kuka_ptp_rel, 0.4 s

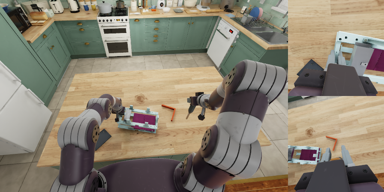R joints 31 13 29 115 -58 -22 31, 471 -350 349, 64 -1 -77, -1 -100 0, 35. L joints -7 55 51 37 -6 26 0, 560 138 98, 17 3 -98, -22 -97 -7, 12. Torso joints 843. Base. Camera 22 -8 955, 64 -6 -76, -9 -100 0

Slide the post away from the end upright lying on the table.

R: PTP_REL {A1 0.20, A2 0.23, A3 -0.21, A4 -0.04, A5 -0.41, A6 -0.07, A7 0.27}
R: GRIP(25.7)
L: PTP_REL {A1 -1.64, A2 -0.23, A3 0.19, A4 0.13, A5 -0.78, A6 0.03, A7 2.31}
L: GRIP(0.0)
